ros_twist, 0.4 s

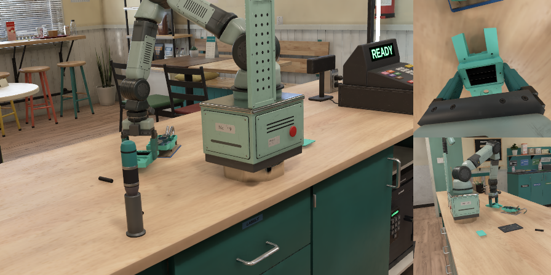R 329 184 46, 0 0 -100, -84 -54 0, 85. Camera -1038 1251 552, 68 -69 -26, -72 -69 -5

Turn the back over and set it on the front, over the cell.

twist: {linear: {x: 0.055, y: -0.096, z: 0.125}, angular: {x: 0.00, y: 0.00, z: 0.00}}
gripper: {position: 0.077}
